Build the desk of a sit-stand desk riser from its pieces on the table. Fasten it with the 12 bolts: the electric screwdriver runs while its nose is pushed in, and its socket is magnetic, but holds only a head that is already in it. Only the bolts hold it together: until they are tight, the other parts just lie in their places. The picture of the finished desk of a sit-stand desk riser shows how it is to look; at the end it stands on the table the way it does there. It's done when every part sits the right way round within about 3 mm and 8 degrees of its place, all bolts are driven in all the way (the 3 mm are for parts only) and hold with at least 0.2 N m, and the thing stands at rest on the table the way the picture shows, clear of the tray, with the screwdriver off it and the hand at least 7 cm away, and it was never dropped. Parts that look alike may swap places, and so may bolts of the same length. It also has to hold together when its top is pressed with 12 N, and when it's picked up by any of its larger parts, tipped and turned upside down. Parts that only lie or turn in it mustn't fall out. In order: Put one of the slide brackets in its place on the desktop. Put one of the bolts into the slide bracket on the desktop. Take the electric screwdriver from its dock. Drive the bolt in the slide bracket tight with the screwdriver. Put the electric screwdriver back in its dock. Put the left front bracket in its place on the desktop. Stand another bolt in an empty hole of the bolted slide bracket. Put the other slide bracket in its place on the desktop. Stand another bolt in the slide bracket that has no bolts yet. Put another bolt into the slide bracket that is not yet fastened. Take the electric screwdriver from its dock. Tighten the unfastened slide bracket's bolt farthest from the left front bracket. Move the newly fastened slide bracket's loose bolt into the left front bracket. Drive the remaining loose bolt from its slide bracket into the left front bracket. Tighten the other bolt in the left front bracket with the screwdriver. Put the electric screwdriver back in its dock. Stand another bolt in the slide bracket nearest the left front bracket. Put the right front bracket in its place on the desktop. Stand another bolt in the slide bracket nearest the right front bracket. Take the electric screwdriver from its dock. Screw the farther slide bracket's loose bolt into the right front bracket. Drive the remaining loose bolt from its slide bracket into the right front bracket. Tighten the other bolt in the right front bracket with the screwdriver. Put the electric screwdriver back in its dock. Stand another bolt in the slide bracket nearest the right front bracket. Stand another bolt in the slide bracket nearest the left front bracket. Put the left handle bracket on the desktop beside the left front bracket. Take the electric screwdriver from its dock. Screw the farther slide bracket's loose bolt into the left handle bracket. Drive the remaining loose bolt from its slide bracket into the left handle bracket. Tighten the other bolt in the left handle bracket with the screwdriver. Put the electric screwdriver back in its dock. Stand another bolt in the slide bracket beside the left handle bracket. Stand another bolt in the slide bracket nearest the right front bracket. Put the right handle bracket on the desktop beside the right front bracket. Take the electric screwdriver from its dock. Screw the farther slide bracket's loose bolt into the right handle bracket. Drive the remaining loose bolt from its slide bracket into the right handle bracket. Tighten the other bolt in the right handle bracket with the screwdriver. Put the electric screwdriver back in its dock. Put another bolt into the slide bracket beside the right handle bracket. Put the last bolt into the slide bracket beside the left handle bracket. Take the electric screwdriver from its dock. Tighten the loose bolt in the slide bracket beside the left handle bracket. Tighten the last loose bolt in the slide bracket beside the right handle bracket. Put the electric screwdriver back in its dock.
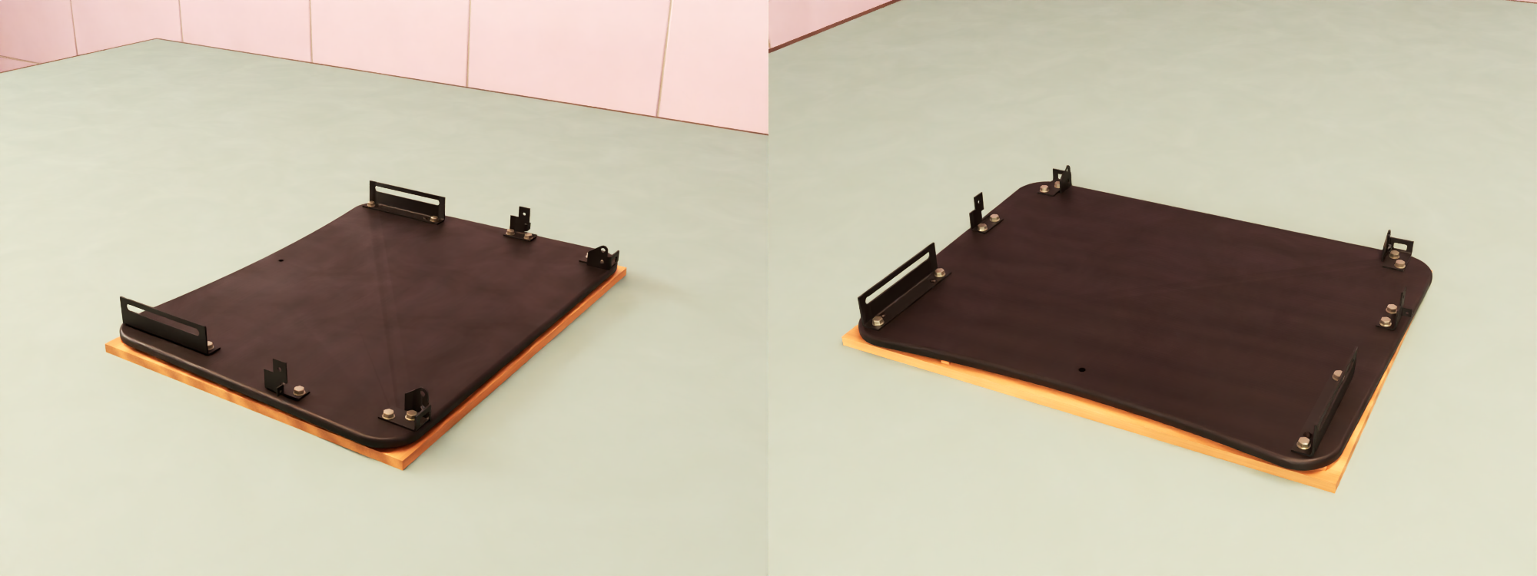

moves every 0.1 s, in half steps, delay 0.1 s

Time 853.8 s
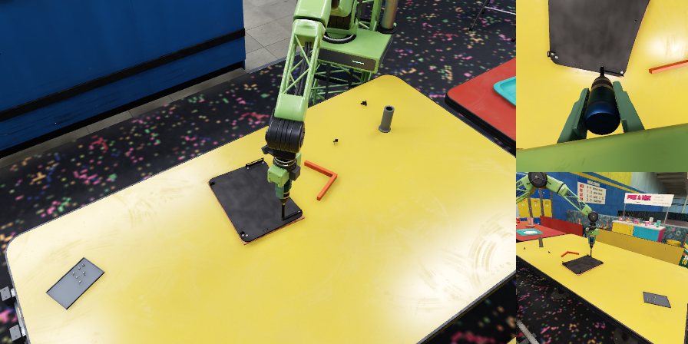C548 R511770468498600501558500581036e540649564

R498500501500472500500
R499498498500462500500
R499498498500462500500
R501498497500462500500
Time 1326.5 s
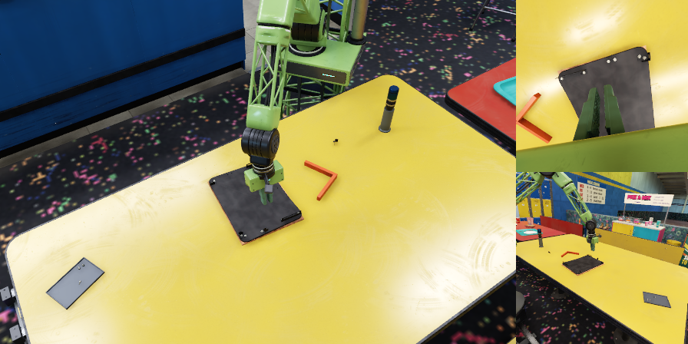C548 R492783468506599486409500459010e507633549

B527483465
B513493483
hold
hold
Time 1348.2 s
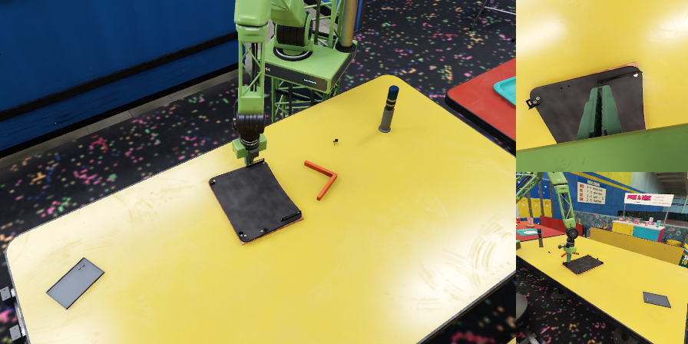C548 R482798525493599514590500543005e495625550

R500500500
hold
hold
hold
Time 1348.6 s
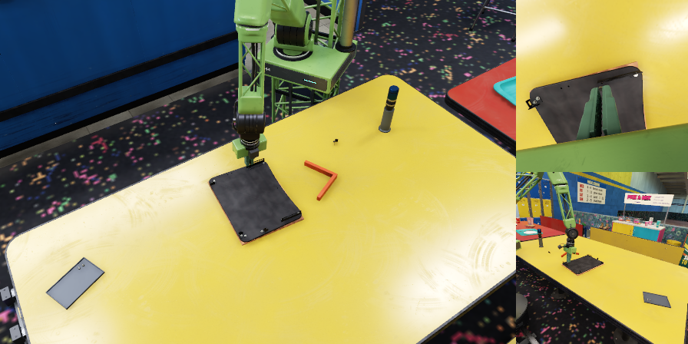C548 R482798525493599514590500543005e495625550

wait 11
R500504500
R500510500
R500512500
R502512499
R502510499
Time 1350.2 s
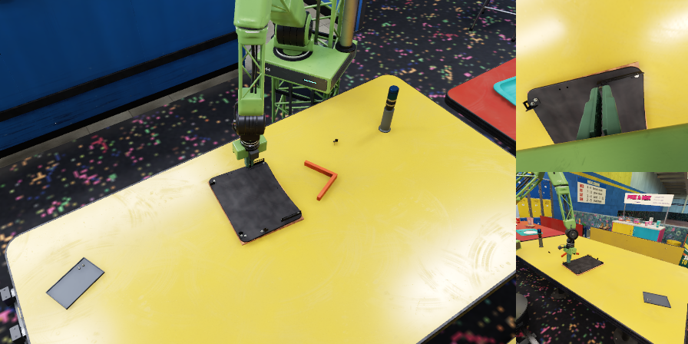C548 R482799525493599514590500543005e495626549

R499512498
R499512498
R500512500
R500510500
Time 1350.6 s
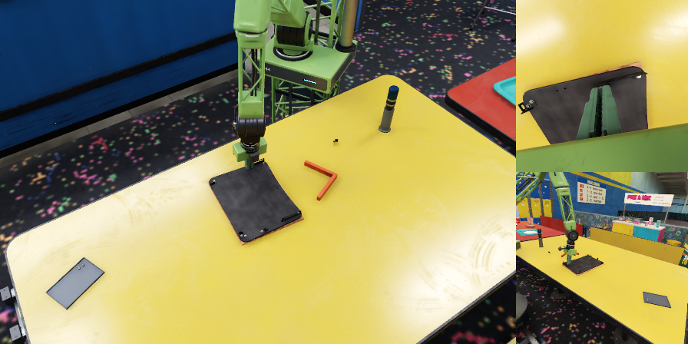C548 R482802525493599514590500543005e494628547

R500510500
hold
R500502500
R497500499
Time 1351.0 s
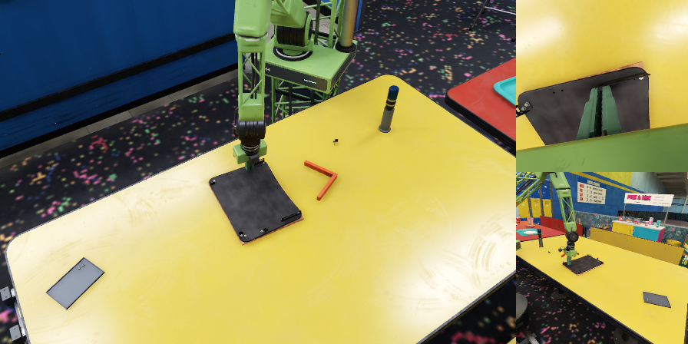C548 R482804525493599514590500543005e494630545

hold
R499500498
hold
R502502499
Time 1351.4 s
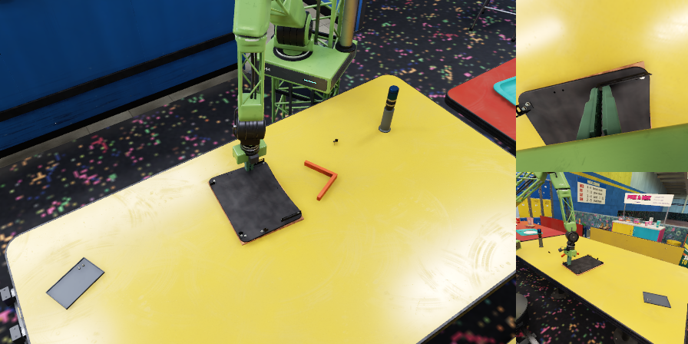C548 R482804525493599514590500543005e494630545

R503502501
R503502501
R500500500
hold
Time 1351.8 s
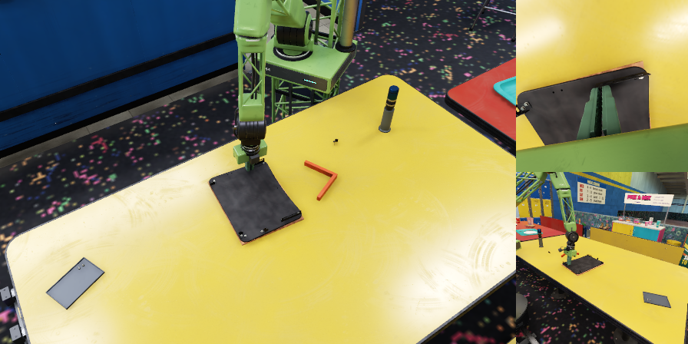C548 R482804525493599514590500543005e494630545

hold
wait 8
R502498499
R500498500
R499500503
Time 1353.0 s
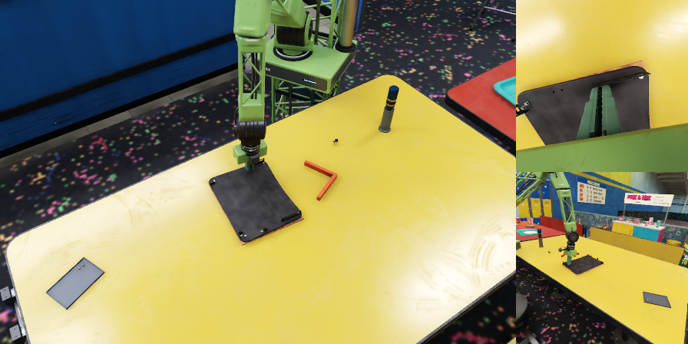C548 R482804524493599514590500543005e494630545

R497502504
R498502501
hold
R502500499
R502500499
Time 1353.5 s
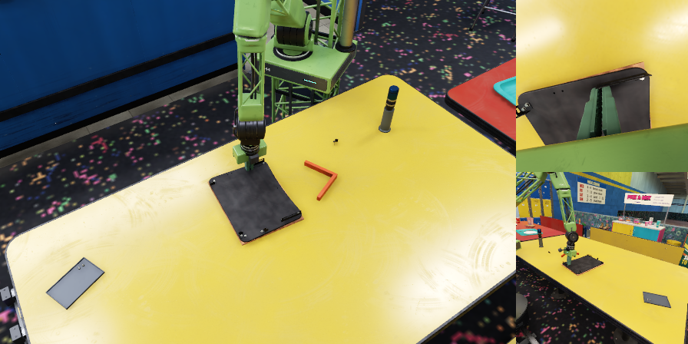C548 R482804525493599514590500543005e494630545

hold
R501502502
hold
hold
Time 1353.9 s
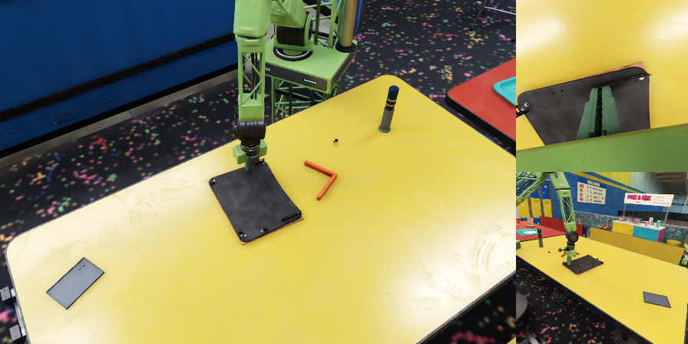C548 R482804525493599514590500543005e494630545

R500502500
R500504500
R499504498
hold
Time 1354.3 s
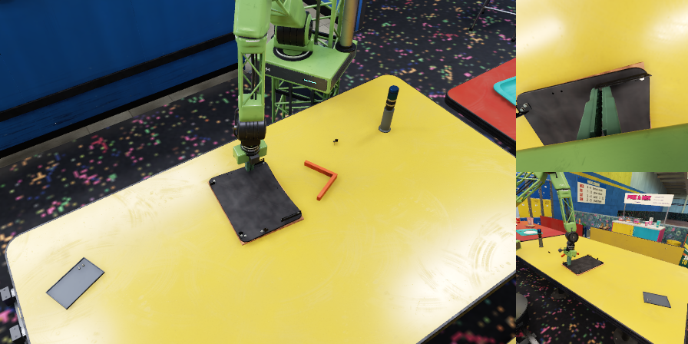C548 R482805525493599514590501543005e494631545

hold
R502502499
hold
R503502501
R503502501
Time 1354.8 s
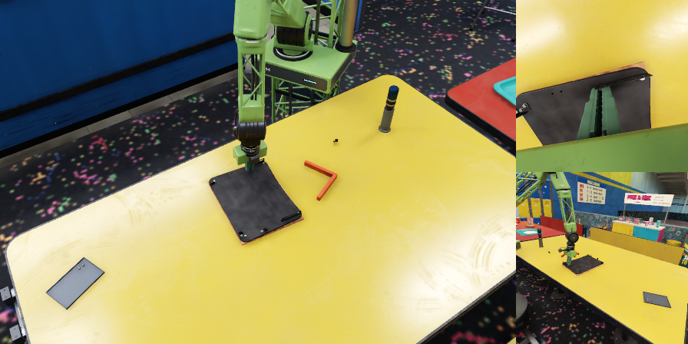C548 R482805525493599514590501543005e494631545

R501502502
hold
R500502500
hold
R500504500
hold
R500500500
R499502498
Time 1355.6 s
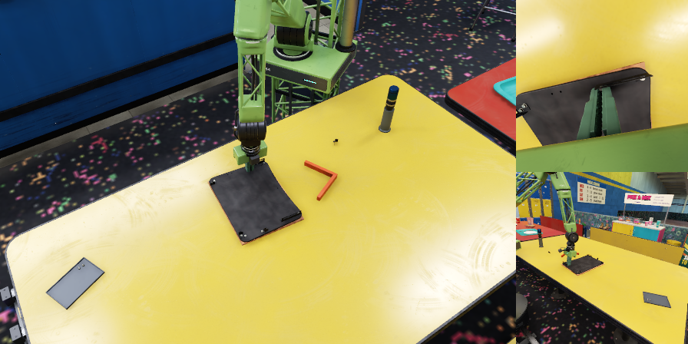C548 R482805525493599514590500543005e494631545

hold
hold
hold
hold
